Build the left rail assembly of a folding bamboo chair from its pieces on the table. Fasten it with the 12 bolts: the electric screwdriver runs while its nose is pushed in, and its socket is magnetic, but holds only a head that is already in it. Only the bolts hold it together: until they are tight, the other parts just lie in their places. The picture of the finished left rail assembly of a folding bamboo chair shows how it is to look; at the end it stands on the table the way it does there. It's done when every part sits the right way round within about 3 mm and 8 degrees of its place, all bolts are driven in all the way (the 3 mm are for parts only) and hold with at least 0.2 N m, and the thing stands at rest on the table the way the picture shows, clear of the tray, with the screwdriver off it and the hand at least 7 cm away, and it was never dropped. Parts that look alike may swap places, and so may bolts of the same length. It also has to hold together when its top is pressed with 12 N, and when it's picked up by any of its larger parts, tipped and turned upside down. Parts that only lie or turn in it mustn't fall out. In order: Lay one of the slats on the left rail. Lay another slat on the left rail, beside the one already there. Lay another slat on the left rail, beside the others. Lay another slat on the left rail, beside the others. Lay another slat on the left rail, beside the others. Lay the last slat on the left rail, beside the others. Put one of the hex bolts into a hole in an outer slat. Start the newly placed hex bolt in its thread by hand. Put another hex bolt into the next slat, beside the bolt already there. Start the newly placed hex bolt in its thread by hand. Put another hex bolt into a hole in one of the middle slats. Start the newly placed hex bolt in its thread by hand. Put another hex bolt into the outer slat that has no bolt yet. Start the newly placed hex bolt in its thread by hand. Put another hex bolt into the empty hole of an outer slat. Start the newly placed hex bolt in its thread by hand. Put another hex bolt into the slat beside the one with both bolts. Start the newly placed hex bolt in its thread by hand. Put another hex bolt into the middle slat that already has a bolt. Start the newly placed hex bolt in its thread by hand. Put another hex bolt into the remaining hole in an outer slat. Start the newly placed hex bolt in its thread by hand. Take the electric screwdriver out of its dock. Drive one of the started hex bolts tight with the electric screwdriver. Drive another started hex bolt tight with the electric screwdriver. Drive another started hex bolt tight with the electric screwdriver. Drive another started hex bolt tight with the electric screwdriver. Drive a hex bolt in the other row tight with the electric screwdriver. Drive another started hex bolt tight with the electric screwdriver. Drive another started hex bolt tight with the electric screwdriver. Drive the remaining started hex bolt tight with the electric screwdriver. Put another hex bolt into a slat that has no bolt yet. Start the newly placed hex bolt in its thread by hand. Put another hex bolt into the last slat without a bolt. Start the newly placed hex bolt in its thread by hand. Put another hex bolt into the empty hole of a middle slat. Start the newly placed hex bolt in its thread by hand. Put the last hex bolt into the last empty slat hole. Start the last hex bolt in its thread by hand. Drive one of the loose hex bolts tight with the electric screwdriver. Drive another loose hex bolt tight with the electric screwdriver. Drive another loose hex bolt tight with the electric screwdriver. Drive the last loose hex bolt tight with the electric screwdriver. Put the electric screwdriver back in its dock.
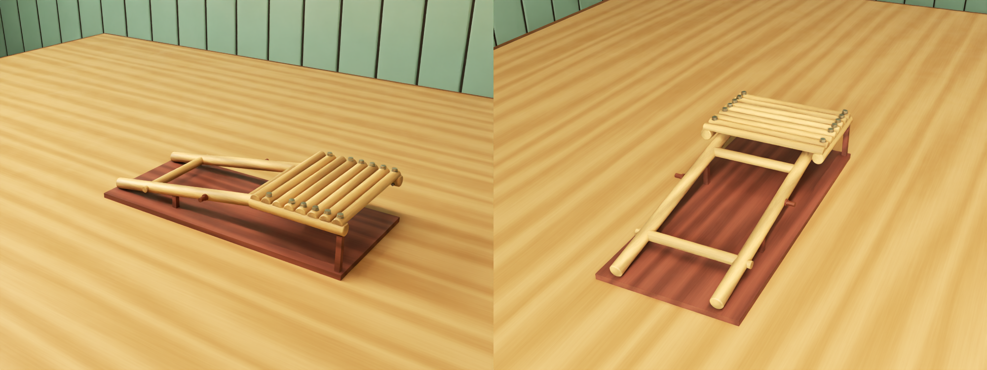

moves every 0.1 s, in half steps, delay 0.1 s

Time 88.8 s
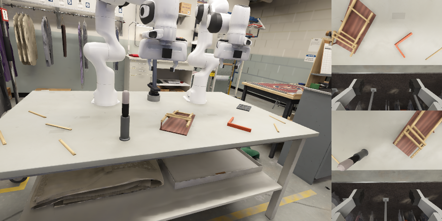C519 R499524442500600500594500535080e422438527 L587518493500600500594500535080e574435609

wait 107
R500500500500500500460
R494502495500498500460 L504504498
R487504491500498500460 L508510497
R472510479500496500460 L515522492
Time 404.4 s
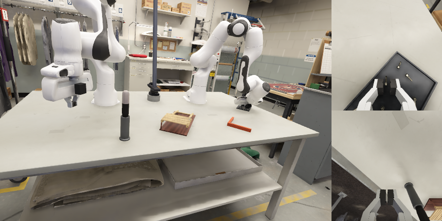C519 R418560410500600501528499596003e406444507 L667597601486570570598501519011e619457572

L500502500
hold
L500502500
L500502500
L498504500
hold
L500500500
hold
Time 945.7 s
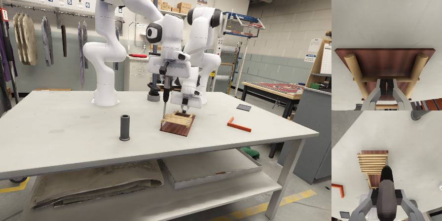C519 R506541461500600502404499529027e424438528 L539594514493597477596500471002e557450564

R500488502
R506484501
R516478500
R528478499
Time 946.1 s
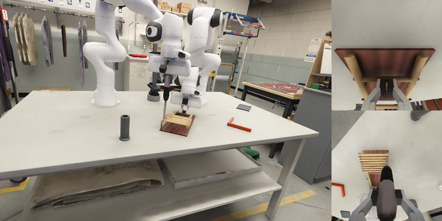C519 R507539461501600502404500529027e423438530 L539594514493597477596500471002e557450564

R549478495
R565480495
R577486494
R581494497
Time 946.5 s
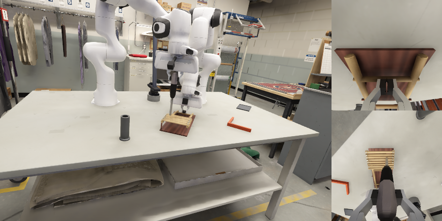C519 R516535460500600502404499529027e426440525 L539594514493597477596500471002e556450564

R577504498
R566508499
R546510499
R528508497
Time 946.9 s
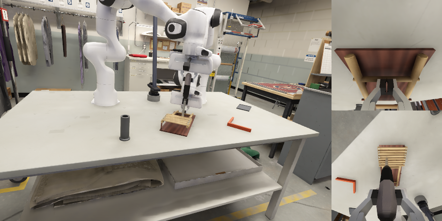C519 R532535460500600502404499529027e433445516 L539594514493597477596500471002e556450564

R518504498
R510502499
R504502500
hold
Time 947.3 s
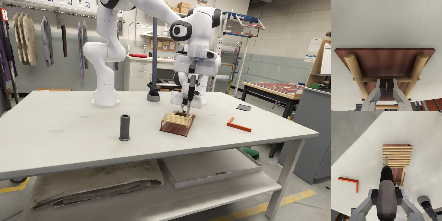C519 R536537460500600502404500529027e436447513 L539594514493597477596500471002e556450564

hold
hold
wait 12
R504498496
R511500493
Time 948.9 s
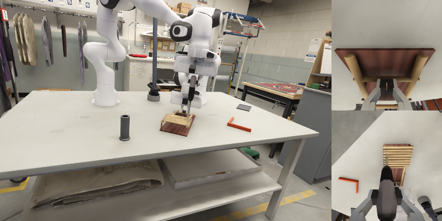C519 R536537460500600502404500529027e436447513 L539594514493597477596500471002e556450564

R513502493
R513506495
R508504497
hold
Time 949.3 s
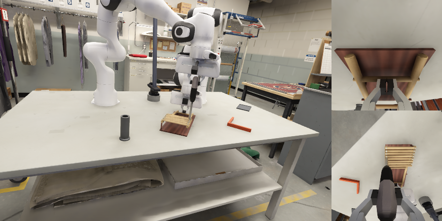C519 R539538459500600502404500529027e438449511 L539594514493597477596500471002e556450564

hold
hold
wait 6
R500504498
R498508496
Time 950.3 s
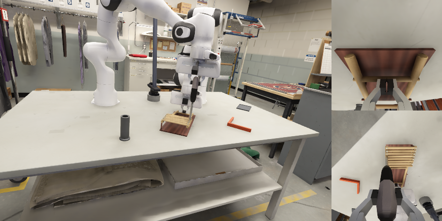C519 R539538459500600502404500529027e438449511 L539594514493597477596500471002e556450564

R498514498
R498514500
R498516500
R498516500
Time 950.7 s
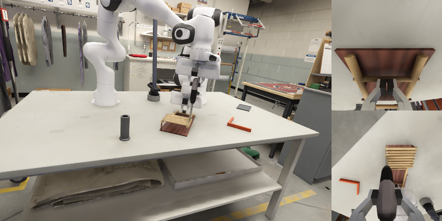C519 R539540458500600502404500529027e438449510 L539594514493597477596500471002e557450564

hold
hold
R500510500
R500512500
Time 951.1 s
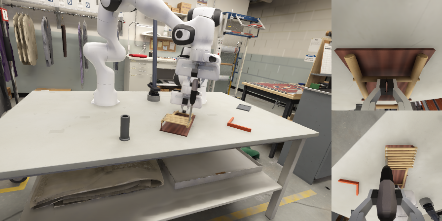C519 R539540458500600502404499529027e438450510 L539594514493597477596500471002e557450564

hold
R500512500
hold
R498512500
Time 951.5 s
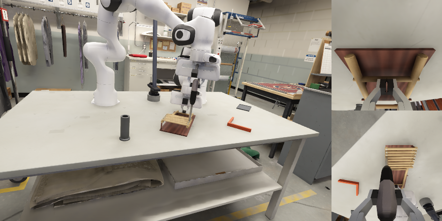C519 R539541458499600502404499529027e439450509 L539594514493597477596500471002e556450564

hold
hold
R500512500
hold
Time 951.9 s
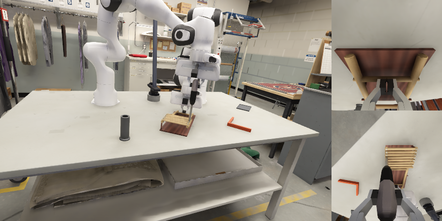C519 R539541458500600502404499529027e439450509 L539594514493597477596500471002e557450564

hold
hold
hold
hold
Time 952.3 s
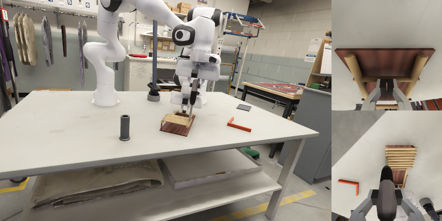C519 R539541458499600502404499529027e439450509 L539594514493597477596500471002e557450564

hold
hold
R500512502
hold
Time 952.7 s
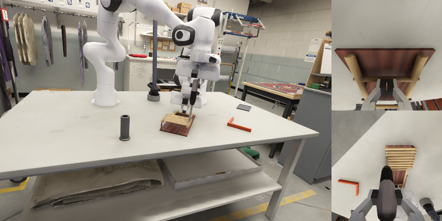C519 R539541458500600502404499529027e439450509 L539594514493597477596500471002e557450564

R500514502
hold
hold
hold
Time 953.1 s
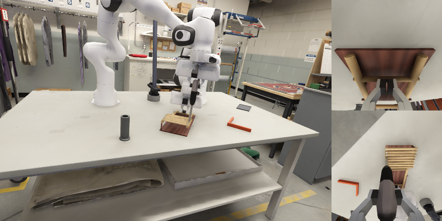C519 R539541458499600502404499529027e439450509 L539594514493597477596500471002e557450564

hold
hold
hold
hold
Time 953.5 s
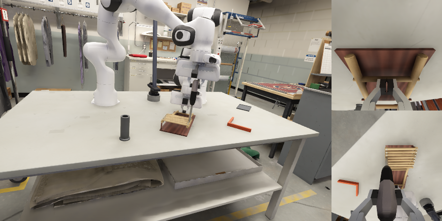C519 R539541458499600502404499529027e439450509 L539594514493597477596500471002e557450564

hold
hold
hold
hold
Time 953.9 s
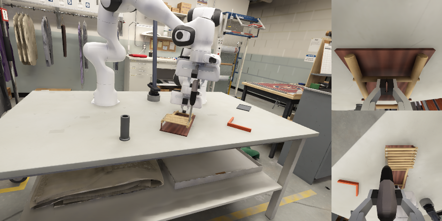C519 R539541458499600502404499529027e439450509 L539594514493597477596500471002e557450564

hold
hold
R498512500
R500514500
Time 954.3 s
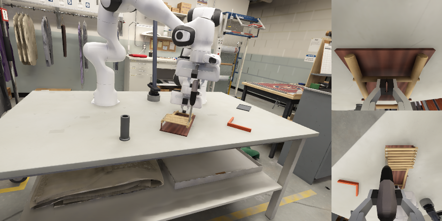C519 R539542458499600502404499529027e439450509 L539594514493597477596500471002e557450564

hold
R500514502
hold
hold
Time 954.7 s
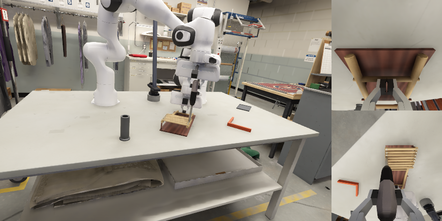C519 R539542458499600501404499529027e439450509 L539594514493597477596500471002e556450564

hold
hold
hold
hold
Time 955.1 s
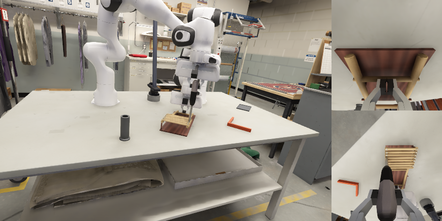C519 R539542458499600501404499529027e439450509 L539594514493597477596500471002e557450564

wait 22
R500510500
R498506500
R498502500
R500498502
R500494502
R500490500
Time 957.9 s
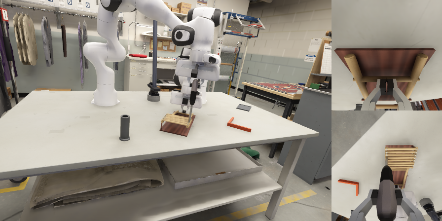C519 R539541458500600502404499529027e438450510 L539594514493597477596500471002e557450564

R500484498
R501478494
R497482490
R494490483
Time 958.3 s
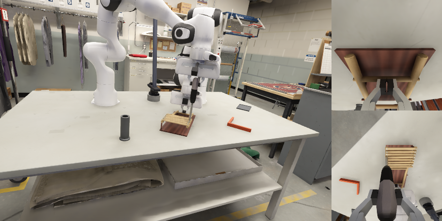C519 R539538458500600502404500529027e438449510 L539594514493597477596500471002e557450564

R492496479
R492500481
R494502483
R497502490
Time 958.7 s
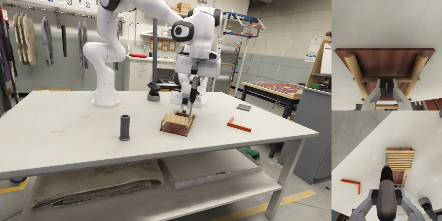C519 R537537454500600502404500529027e438449509 L539594514493597477596500471002e556450564

R499500494
hold
R500498498
hold
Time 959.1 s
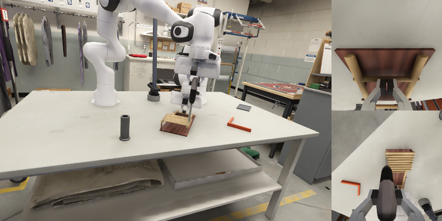C519 R537538453500600502404500529027e438450508 L539594514493597477596500471002e556450564

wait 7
R498500500
R498506500
R498510498
R500514498
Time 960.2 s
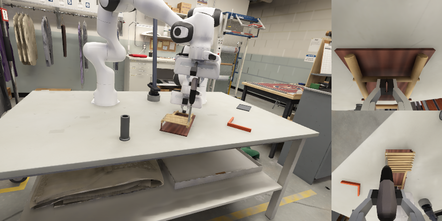C519 R537539452500600502404500529027e438450508 L539594514493597477596500471002e557450564

R500514500
R500518500
R498516500
hold
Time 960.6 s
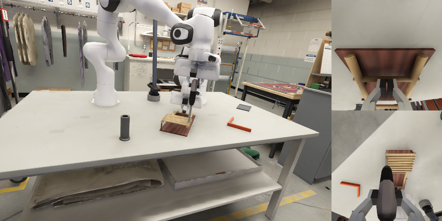C519 R537540452500600501404500529027e438450508 L539594514493597477596500471002e556450564

R500514502
R500516502
hold
R500514502
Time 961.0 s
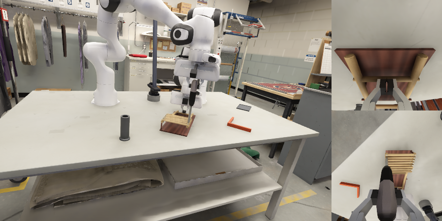C519 R537541452500600501404499529027e438451508 L539594514493597477596500471002e557450564

hold
R500516502
hold
hold
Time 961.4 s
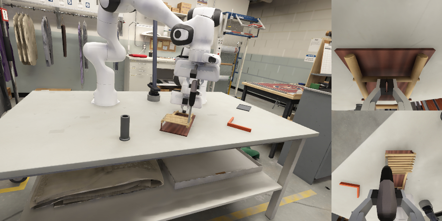C519 R537541452500600501404499529027e438451507 L539594514493597477596500471002e556450564

hold
hold
hold
hold
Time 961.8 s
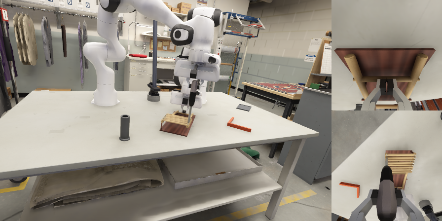C519 R537541452500600501404499529027e438451507 L539594514493597477596500471002e557450564

hold
hold
hold
hold
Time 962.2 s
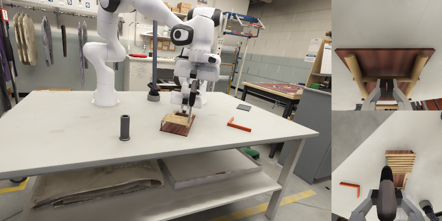C519 R537541452500600501404499529027e438451507 L539594514493597477596500471002e557450564

hold
hold
R498514502
hold
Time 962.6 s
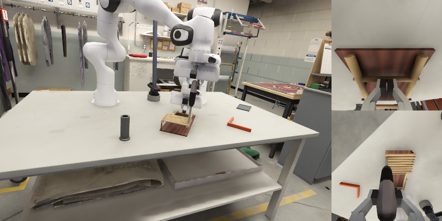C519 R537541452500600501404499529027e438451507 L539594514493597477596500471002e557450564

R500516502
hold
hold
hold
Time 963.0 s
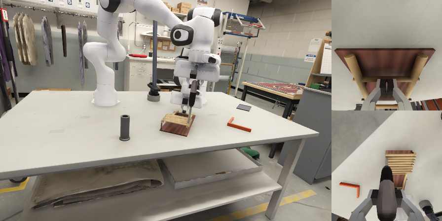C519 R537541452500600501404499529027e438451507 L539594514493597477596500471002e556450564

hold
hold
hold
hold
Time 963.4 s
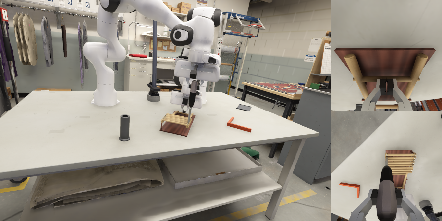C519 R537541452500600501404499529027e438451507 L539594514493597477596500471002e557450564

R498516502
hold
hold
hold
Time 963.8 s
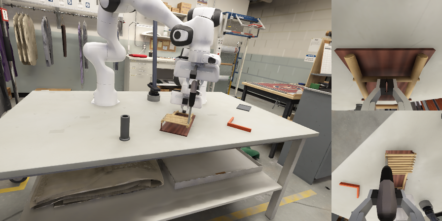C519 R537541452500600501404500529027e438451507 L539594514493597477596500471002e556450564

hold
hold
R500516502
hold
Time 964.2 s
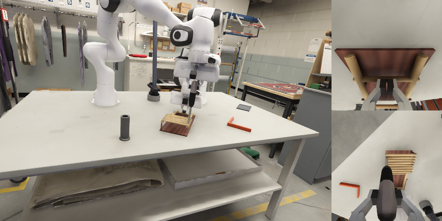C519 R537542452500600501404500529027e438451507 L539594514493597477596500471002e557450564

hold
hold
hold
hold
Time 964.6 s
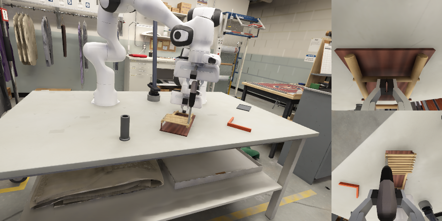C519 R537542452500600501404499528027e438451507 L539594514493597477596500471002e556450564

hold
hold
hold
hold
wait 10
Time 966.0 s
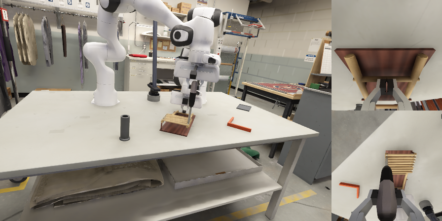C519 R537542452500600501404499529027e438451507 L539594514493597477596500471002e556450564

hold
hold
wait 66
R498512502
R498510504
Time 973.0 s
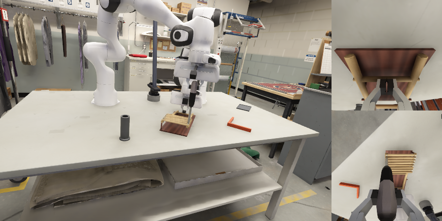C519 R537542452500600501404499529027e438451507 L539594514493597477596500471002e556450564

R500506504
R500502502
R500498502
R500494502
